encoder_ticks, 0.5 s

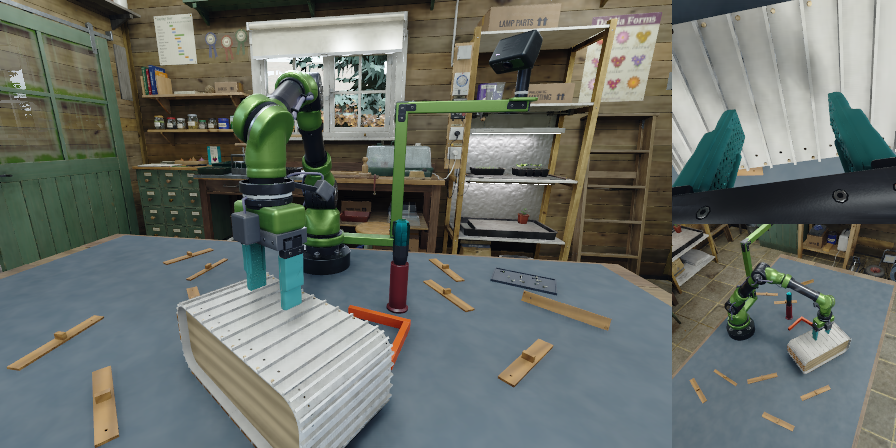R joints -2 33 4 77 -26 83 15, 490 40 165, 0 0 -100, 54 84 0, 70. Camera 864 198 366, -95 -17 -26, -18 98 0
2021,2419,2089,2928,1751,2993,2216,70

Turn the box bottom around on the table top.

2024,2427,2089,2958,1767,2945,2237,70
